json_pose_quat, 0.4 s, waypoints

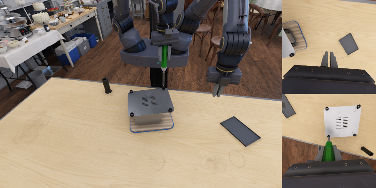R 372 115 319, 0 0 -100, 36 -93 0, 27. L 468 357 212, 0 0 -100, 0 100 0, 5. Camera 1000 199 657, -71 -25 -66, -26 96 -8
{"right": {"position": [0.372, 0.115, 0.319], "rotation": [0.002, 0.983, 0.182, 0.001], "gripper": 0.027}, "left": {"position": [0.468, 0.357, 0.212], "rotation": [0.000, 0.000, -1.000, 0.002], "gripper": 0.005}}

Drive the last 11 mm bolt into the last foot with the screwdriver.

{"right": {"position": [0.372, 0.115, 0.317], "rotation": [0.002, 0.985, 0.175, 0.002], "gripper": 0.000}, "left": {"position": [0.468, 0.356, 0.213], "rotation": [0.001, 0.001, -1.000, 0.002], "gripper": 0.008}}
